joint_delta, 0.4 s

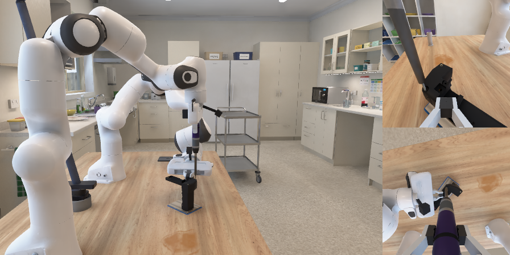R joints 10 2 29 117 -2 62 50, 495 -14 333, 1 -1 -100, -18 -98 1, 30. L joints -31 44 55 132 75 42 25, 464 18 120, -17 -95 -26, -99 17 0, 0. Camera 425 -1118 524, 5 99 -16, 100 -5 0

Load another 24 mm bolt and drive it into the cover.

R500501500503499496500491 L500500500500500500500504
